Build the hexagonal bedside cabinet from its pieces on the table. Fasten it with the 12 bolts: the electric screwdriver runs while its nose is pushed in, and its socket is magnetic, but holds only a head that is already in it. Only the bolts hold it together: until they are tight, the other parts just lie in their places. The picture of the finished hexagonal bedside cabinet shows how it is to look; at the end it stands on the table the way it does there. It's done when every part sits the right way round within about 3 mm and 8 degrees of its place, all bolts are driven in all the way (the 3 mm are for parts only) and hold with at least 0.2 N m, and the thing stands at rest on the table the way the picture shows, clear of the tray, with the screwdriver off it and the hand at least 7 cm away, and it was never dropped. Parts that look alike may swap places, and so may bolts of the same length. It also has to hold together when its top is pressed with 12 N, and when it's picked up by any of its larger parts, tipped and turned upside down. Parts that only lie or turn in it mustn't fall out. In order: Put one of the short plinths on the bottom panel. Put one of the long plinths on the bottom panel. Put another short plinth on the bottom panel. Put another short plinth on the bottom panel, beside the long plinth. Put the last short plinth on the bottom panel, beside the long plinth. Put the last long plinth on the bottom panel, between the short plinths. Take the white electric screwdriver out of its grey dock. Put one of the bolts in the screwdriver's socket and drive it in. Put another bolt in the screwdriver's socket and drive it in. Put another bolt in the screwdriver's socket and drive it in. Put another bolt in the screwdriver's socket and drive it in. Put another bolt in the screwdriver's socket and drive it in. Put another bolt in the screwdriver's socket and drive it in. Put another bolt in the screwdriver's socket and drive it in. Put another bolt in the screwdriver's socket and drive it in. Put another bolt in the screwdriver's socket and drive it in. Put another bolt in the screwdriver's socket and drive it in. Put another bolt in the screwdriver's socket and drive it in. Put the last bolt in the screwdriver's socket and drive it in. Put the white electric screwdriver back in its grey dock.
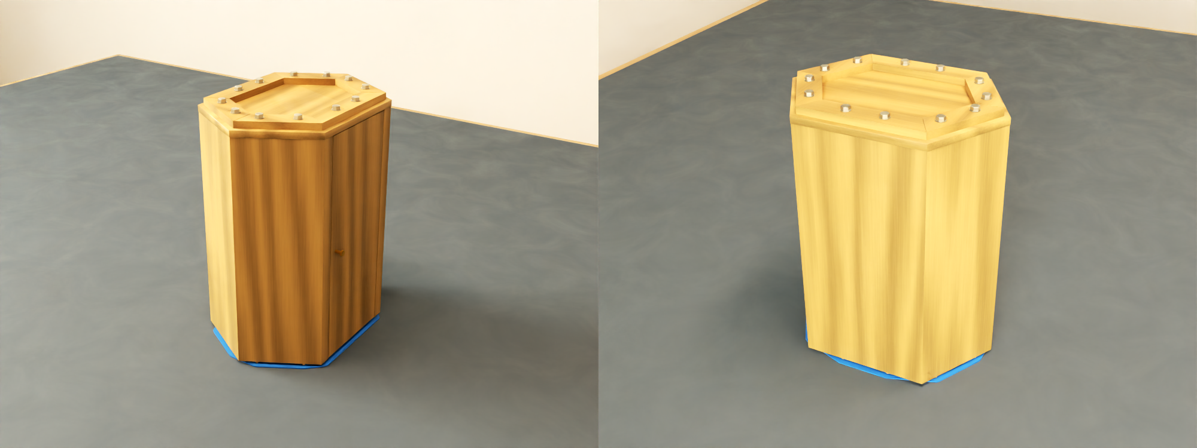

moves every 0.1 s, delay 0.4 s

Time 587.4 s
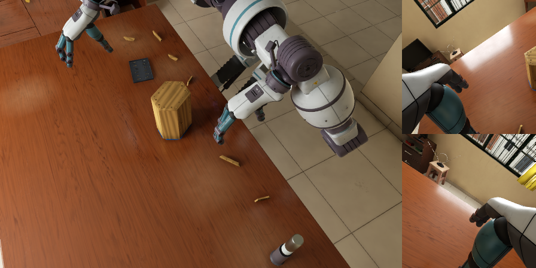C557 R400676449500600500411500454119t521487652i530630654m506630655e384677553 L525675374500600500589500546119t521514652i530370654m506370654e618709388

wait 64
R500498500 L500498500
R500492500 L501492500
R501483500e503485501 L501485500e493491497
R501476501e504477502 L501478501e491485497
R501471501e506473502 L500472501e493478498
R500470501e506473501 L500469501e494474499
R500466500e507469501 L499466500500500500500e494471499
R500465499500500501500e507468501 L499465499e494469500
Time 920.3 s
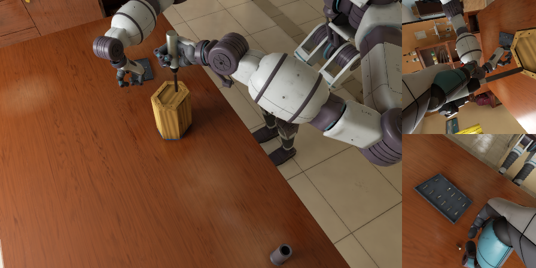C557 R418745477471595487583532545000t524544633i527573635m509554593e471678560 L461655413410539480521497402000t583382597i531449597m508457581e612651349

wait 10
R500501500500500499500
R499502500501500497500
R497504501503500494500e498494486
R493506501505500490500e496488474
R491507501506500487500
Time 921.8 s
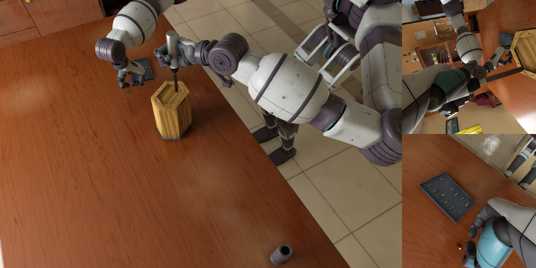C557 R419746477471595486581532550000t524544633i527573635m509554593e471679560 L461655413410539480521497402000t583382597i531449597m508457581e612651349

R490509500507500486500e502493452
R491511501507500487500 L500499500
R492511500506500489500
R496510501504500492500
R498507500
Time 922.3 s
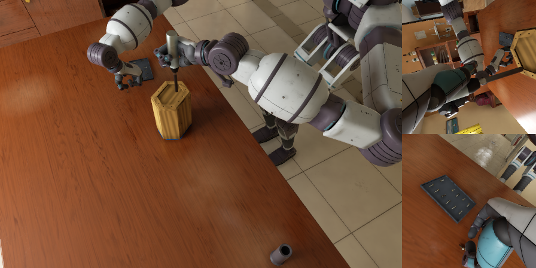C557 R417749477487599493584515551000t524544633i527573635m509554593e470675545 L461655413410539479521497402000t583382597i531449597m508457581e612651349

R499506501502500500500
R500505500
R500503500
hold
hold
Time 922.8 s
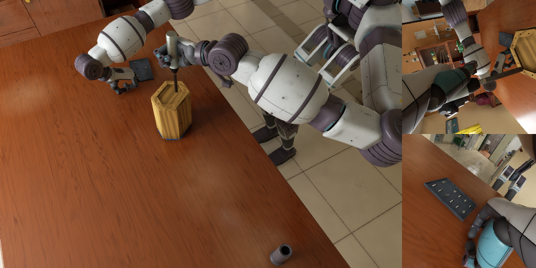C557 R414754478502600500586498552000t524544633i527573635m509554593e474675529 L461655413410539479521497402000t583382597i531449597m508457581e612651349

hold
Ri500501500
hold
hold
R500501500
Ri500500501
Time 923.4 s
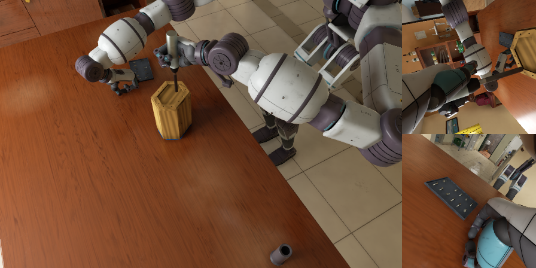C557 R414755478501600501586498552000t524544633i527573635m509554593e474676527 L461655413410539480521497402000t583382597i531449597m508457581e612651349

R500502500
Rt500501500
Rt500504500i500497500
Rt500504500i500496500
Rt500504500i500496500
Rt500503500i500496501
Rt500503500i500496501
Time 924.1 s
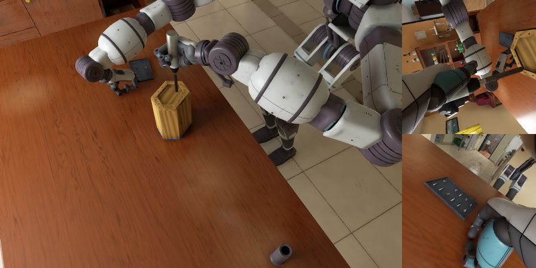C557 R414755478501600501586498552000t524544633i527573635m509554593e475676527 L461655413410539480521497402000t583382597i531449597m508457581e612651349

Rt500499500i500501501
Rt500502499i500498499m500500498
Rt501505498i501496498m500499496
R500502500
Rm500500496
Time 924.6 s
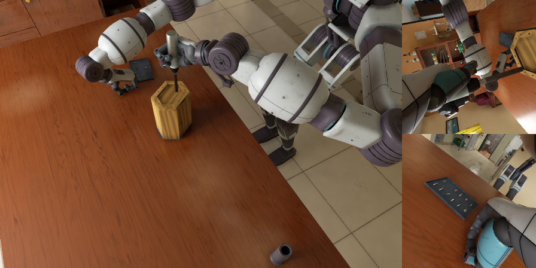C557 R414755478501600501586498552000t524549633i528567635m509554593e475676527 L461655413410539480521497402000t583382597i531449597m508457581e612651349

Rm500500496
Rt500503499i500497499m500500496
Rm500500496
Rt500502499i500498499m500500496
Rm500501497
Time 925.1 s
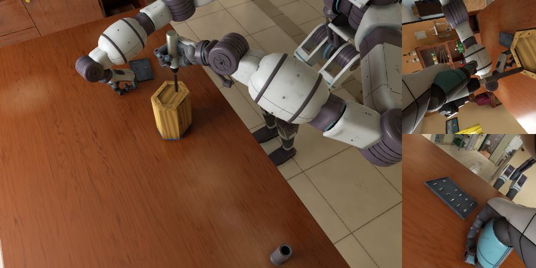C557 R414756478501600501586498552000t524550633i528566634m509554588e475676527 L461655413410539480521497402000t583382597i531449597m508457581e612651349

hold
Rm500501500
Rm500501501
hold
Rm500500501
hold
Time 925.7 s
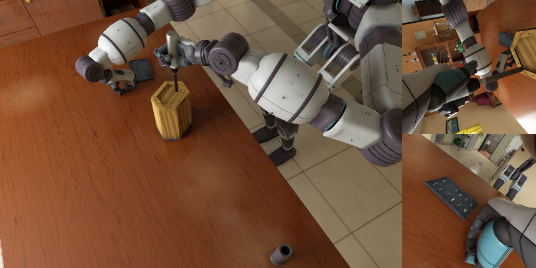C557 R414756478501600501586498552000t524550633i528566634m509555583e475676527 L461655413410539480521497402000t583382597i531449597m508457581e612651349

R500501500
R500499500
R501496500499500501500
R502492499498500503500
R503489500497500506500t501502499i501497499m500500499
R506489500495500509500t501503499m500501498e490494543
R508489500494500512500t501503498i501496498m500501497
R509489500493500513500
R510492500493500512500t500504498m500500498
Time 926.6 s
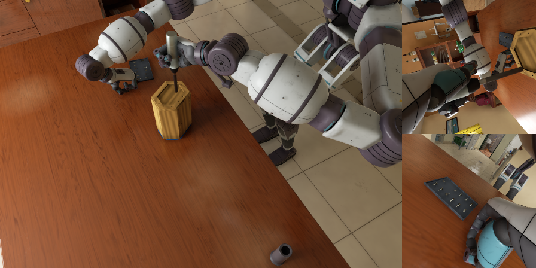C557 R414754478499600500586501552000t524550633i528567635m509555583e473675531 L460655413410539480521497402000t583382597i531449597m508457581e612651349

R508493499494500511500
R506495499495500508500
R504496499497500505500t501504498
hold
hold
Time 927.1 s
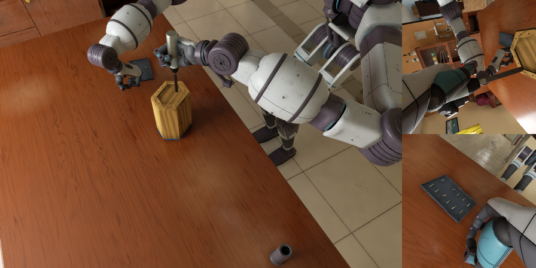C557 R417749477479597491583523551000t524550633i528566635m509556580e470674554 L461655413410539480521497402000t583382597i531449597m508457581e612651349

hold
hold
hold
hold
hold
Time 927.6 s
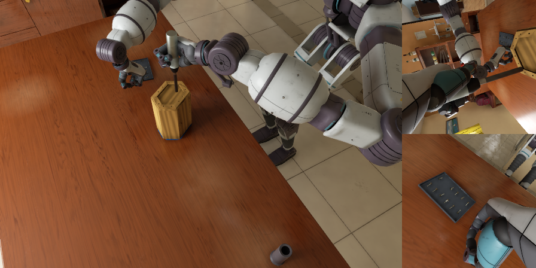C557 R419747476470594487580532550000t524550633i528566635m509556579e469674561 L461655413410539480521497402000t583382597i531449597m508457581e612651349

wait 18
R500499501499500500500 L500498501
R500495501497501499500 L499495501
R500489502495503497500 L497492504501501499500
R501481503492504495500e498494515 L493489510503502499500
R503475504489505493500 L487489518504503499500
R505471505486507491500 L480490526505504498500e471498507
R506468505484508490500 L474492532507505498500
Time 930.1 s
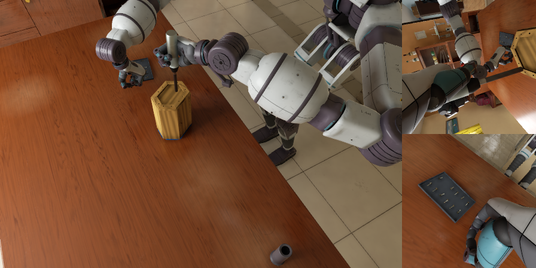C557 R419746476471594485581533549000t524550633i528566635m509556579e469674562 L460655413410539480521497402000t583382597i531449597m508457581e612650349

R507468507484508490500 L471497538508505498500
R510469508484508490500 L470503540508506498500e459508515
R512469509483508489500 L469505540508506499500
R513469509483508489500 L469507540508506499500
R514469509483508489500e510504535 L470510540507506498500
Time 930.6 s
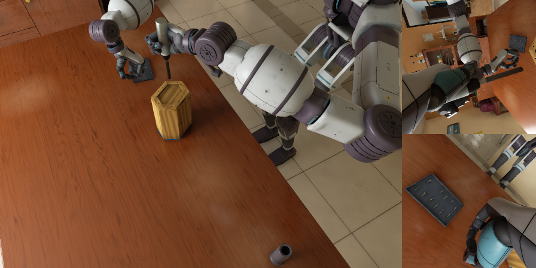C557 R421733477480593469589530533000t524550633i528566635m509556579e469671573 L452650423410542488515504401000t583382597i531449597m508457581e600650352

R515470508483508490500 L473512538507506498500
R516471508483508490500 L476513535507505499500
R518472507483508489500 L479514531507504499500
R520473506483508489500 L484513525506504499500
R521474504482508489500e517508534 L489513520504503499500
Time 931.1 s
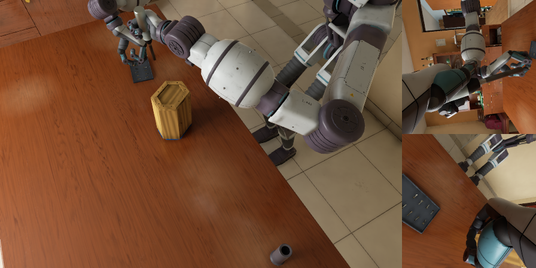C557 R427717481489584447597520512000t524550633i528566635m509556579e473673590 L436653444411545504505518402000t583382597i531449597m508457581e579657361

R522476502482508490500 L494512514503502500500
R521478499483508490500 L497508510
R519483495485507491500 L499506505
R516489491487506492500 L500504502
R511496489489504494500 L501502501
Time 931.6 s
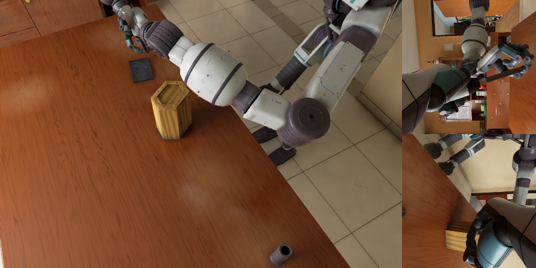C557 R437702483493567426600504494000t524550633i528566635m509556579e480677607 L426661460412546515498528404000t583382597i531449597m508457581e566667371

R507500489492503496500 L501500500
R503502491 L500499500500501499500
R502502494498501499500
L500499500500500499500
L501499500
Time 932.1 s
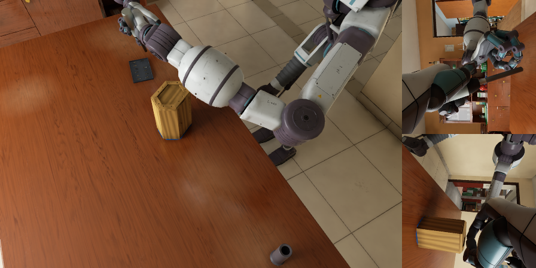C557 R445694480491550414598487483000t524550633i528566634m509556579e487683617 L425664463412545517497530405000t583382597i531449597m508457581e565670372

hold
hold
hold
hold
hold
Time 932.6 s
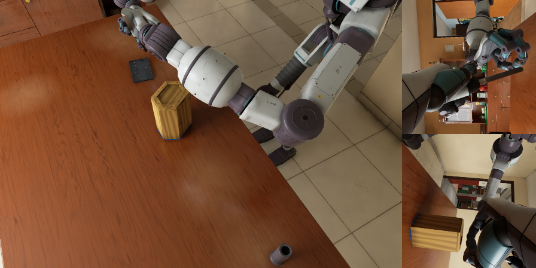C557 R446695477491546412597484481000t524550633i528566634m509556579e488685616 L425664463412545517497530405000t583382597i531449597m508457581e565670373

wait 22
R500500499499498499500
R499500499499495498500
R498500498499492497500e491501484
R496500496499489497500
R496501495499488496500
R496501495499487496500
R497501495499487496500
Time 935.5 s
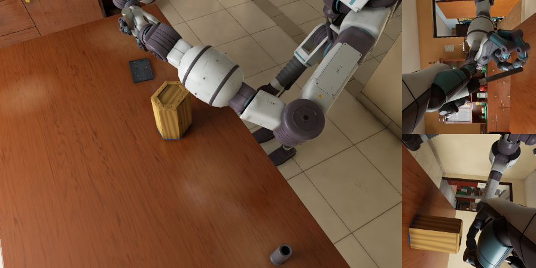C557 R446695477494546411597483485000t524550633i528566634m509556579e488686614 L425664463412545517497530405000t583382597i531449597m508457581e565670372

R497501495499488496500
R497501495499488496500
R498501495500489496500e490498472
R498500496500492498500
R499499497500496499500
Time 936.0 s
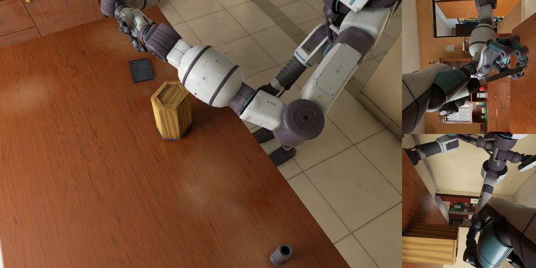C557 R445695475516543411597476506000t524550633i528566634m509556579e482688601 L425664463412545517497530405000t583382597i531449597m508457581e565670372

R501499498
R501498499
R501498500
R501499499
R501500499
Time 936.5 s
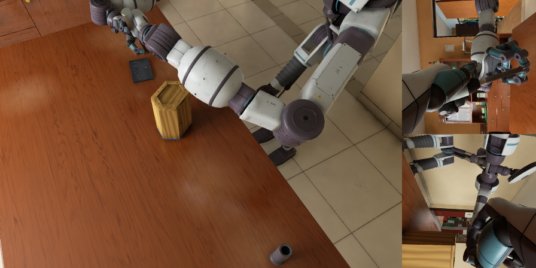C557 R444695473532541414593471521000t524550633i528566634m509556579e478688589 L425664462412545517497530405000t583382597i531449597m508457581e565670372

R501499499
Rt502504498
hold
R500500500
hold
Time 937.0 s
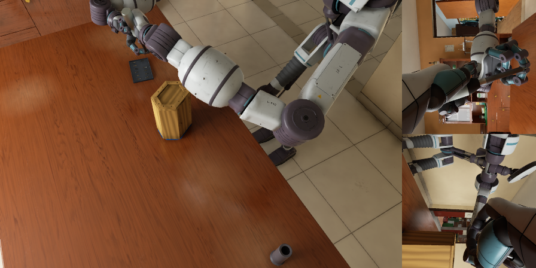C557 R445694472532541415593471521000t524550633i528566634m509556579e478688589 L425664463412545517497530405000t583382597i531449597m508457581e565670372

hold
hold
Rt501502499i500498499m500500501
Rm500500502
Rm500499503
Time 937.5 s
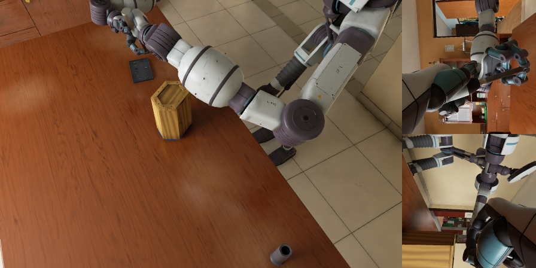C557 R445694472532541414593471521000t525550633i528566634m509556579e478688589 L425664463412545517497530405000t583382597i531449597m508457581e565670372

hold
R501499499m500500502
hold
Rt500502499
R500500500
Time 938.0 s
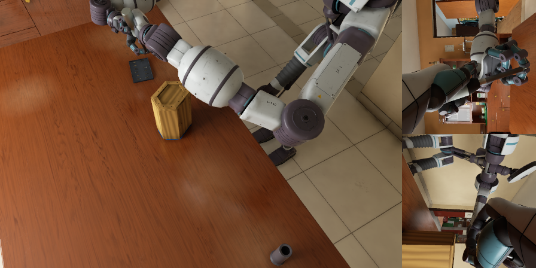C557 R445694472532541414593471521000t525550633i528566634m509555581e478688589 L425664463412545517497530405000t583382597i531449597m508457581e565670372

hold
hold
hold
hold
hold
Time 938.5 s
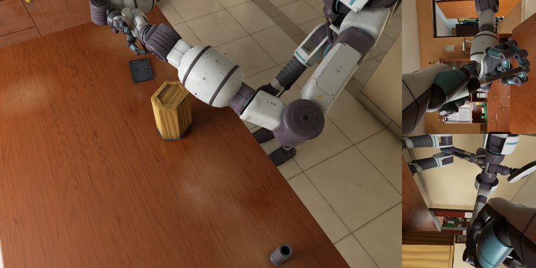C557 R445694472532541415593471521000t525550633i528566634m509555583e478688588 L425664463412545517497530405000t583382597i531449597m508457581e565670372

hold
hold
hold
hold
hold
R501499499
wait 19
Rt499502499
hold
hold
R500499499t500502499
hold
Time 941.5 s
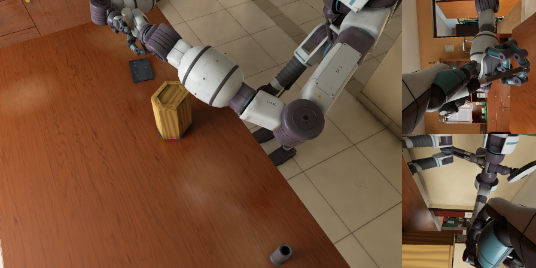C557 R445694472532541414593471521000t525550633i528566634m509555583e478688588 L425664463412545517497530405000t583382597i531449597m508457581e565670372

hold
R501500500
hold
hold
hold
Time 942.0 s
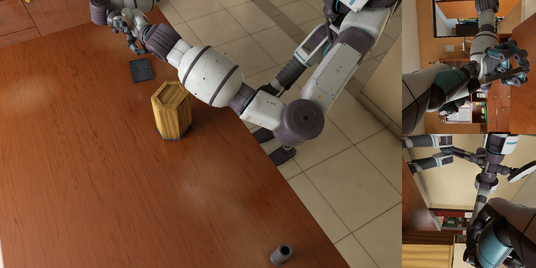C557 R445694471532541414593471521000t524550633i528566635m509555583e478688588 L425664463412545517497530405000t583382597i531449597m508457581e565670372

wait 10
R500500501
R499501502
hold
R499500501
hold
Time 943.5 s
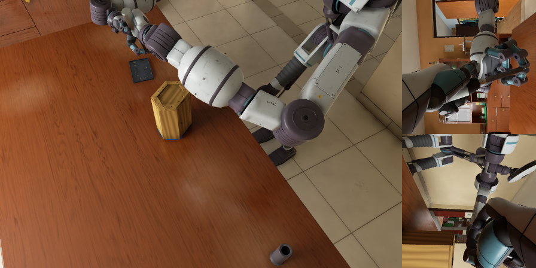C557 R446694471532541414593471521000t524550633i528566635m509555583e478688588 L425664463412545517497530405000t583382597i531449597m508457581e565670372

R500500499
R501500498
hold
R501499500
R501499502
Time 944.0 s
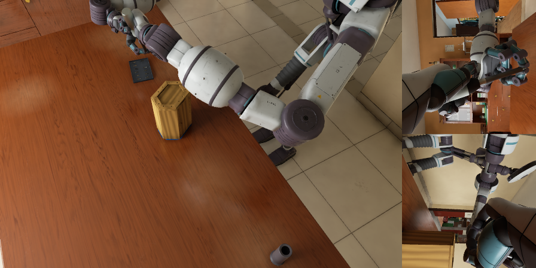C557 R445694472532541415593471521000t524550633i528566635m509555583e478688588 L425664463412545517497530405000t583382597i531449597m508457581e565670372

R500499502500499499500
R498500501500498499500
R498500499500496499500
R499500497499495499500
R501500497499495498500
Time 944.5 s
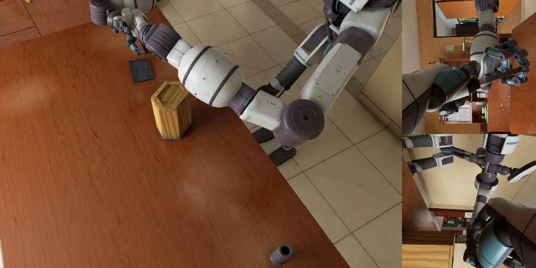C557 R445694472532541414593471521000t524550633i528566635m509555583e478688588 L425664462412545517497530405000t583382597i531449597m508457581e565670372

R502500499500496499500
R501499501
R500499502
R500499502500502500500e501497507
R499499501500505501500
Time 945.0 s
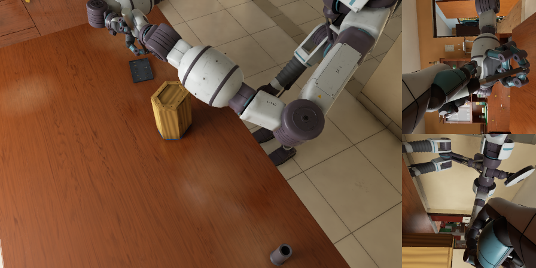C557 R445694471539539416591469528000t524550633i528566635m509555583e477688583 L425664462412545517497530405000t583382597i531450597m508457581e565670372

R500499500501508503500
R501499499501509503500
R502499500501508503500
R502499500500507502500
R501499501500506502500
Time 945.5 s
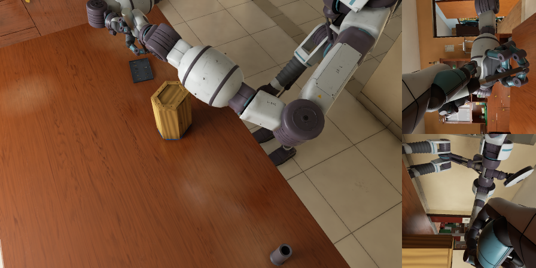C557 R445694472536540416592470525000t524550633i528566635m509555583e477687587 L425664462412545517497530405000t583382597i531450597m508457581e565670373

hold
hold
R500500500500500500500
hold
R500501501
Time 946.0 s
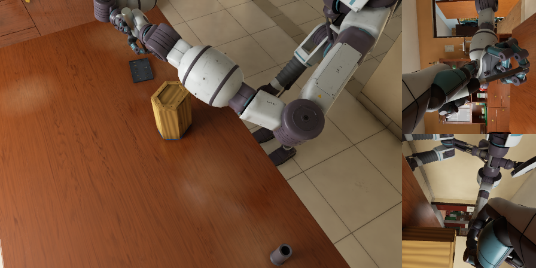C557 R445693471524542413595473513000t524550633i528566635m509555583e479688593 L425664463412545517496530405000t583382597i531450597m508457581e565670373

R501502501
R501502501
Ri501497499
Rt501503499m500500499
R500500500m500500498
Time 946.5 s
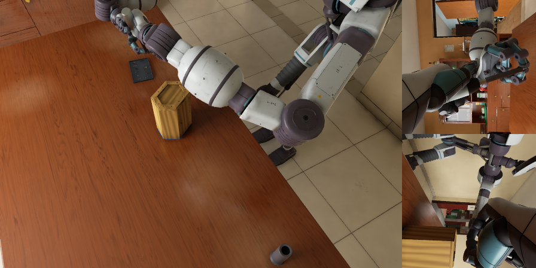C557 R445694472523542412596474512000t524550633i528566635m509555583e479688594 L425664463412545517497530405000t583382597i531450597m508457581e565670373

Ri500498499m500500499
hold
Rm500500501
R500500500500498500500
R499499500499493498500m500500501
R498498500499490496500e492497479
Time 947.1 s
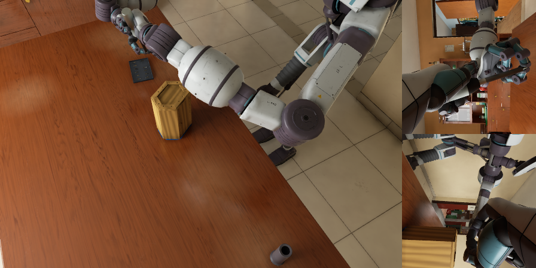C557 R445694472523542412596474512000t524551633i528565635m509555582e480688594 L425664463412545517497530405000t583382597i531450597m508457581e565670373

R498499499499491497500
R499499498500494498500
R499499498500494498500
R500498499499494498500
R500499498499494498500
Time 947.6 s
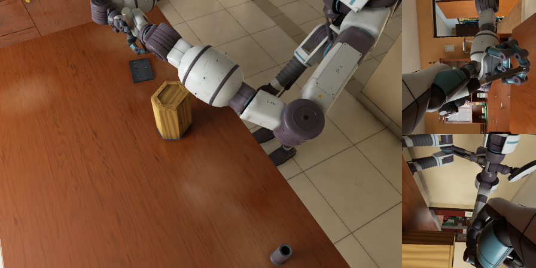C557 R445694472533540415593471522000t524551633i528565635m509555583e478688589 L425663463412545517497530405000t583382597i531450597m508457581e565670372

R500499498500496499500
R500498500
hold
R500498502500502500500i500497498
R499499500500504501500t500504498i500496498m500500499
